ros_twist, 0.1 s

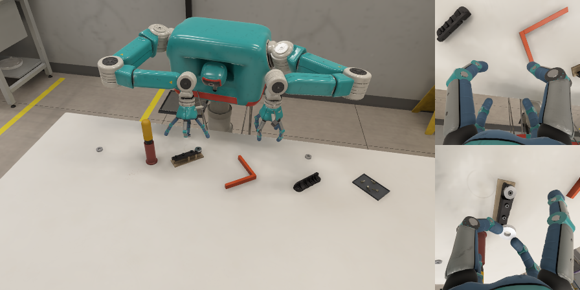R 391 -29 876, 29 6 -96, 93 20 29, 22, tips 0 -19 111, 82 0 118, 0 16 111, -82 0 118. L 340 281 926, -1 0 -100, 87 -50 0, 86, tips 0 50 123, 50 0 123, 0 -49 123, -50 0 123. Base. Camera 1302 339 1649, -74 -20 -64, -27 96 2

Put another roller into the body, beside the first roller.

right_twist: {linear: {x: 0.012, y: 0.035, z: -0.137}, angular: {x: -0.01, y: -0.07, z: -0.04}}
right_gripper: {position: 0.007}
right_thumb: {thumb_x: 0.000, thumb_y: 0.000, thumb_z: 0.000}
right_index: {index_x: 0.000, index_y: 0.000, index_z: 0.000}
right_middle: {middle_x: 0.000, middle_y: 0.000, middle_z: 0.000}
right_ring: {ring_x: 0.000, ring_y: 0.000, ring_z: 0.000}
left_twist: {linear: {x: 0.000, y: 0.000, z: 0.000}, angular: {x: 0.00, y: 0.00, z: 0.00}}
left_gripper: {position: 0.086}
left_thumb: {thumb_x: 0.000, thumb_y: 0.000, thumb_z: 0.000}
left_index: {index_x: 0.000, index_y: 0.000, index_z: 0.000}
left_middle: {middle_x: 0.000, middle_y: 0.000, middle_z: 0.000}
left_ring: {ring_x: 0.000, ring_y: 0.000, ring_z: 0.000}
cmd_vel: {linear: {x: 0.000, y: 0.000}, angular: {z: 0.00}}
